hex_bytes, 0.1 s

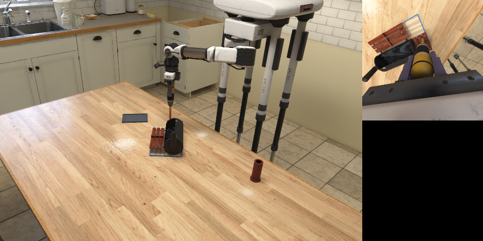R -29 664 1448, 0 100 0, 22 0 98, 36. Base. Camera 891, 2 50 87, 100 -4 0

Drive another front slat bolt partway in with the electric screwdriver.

7F8822828800800800FFF800800800
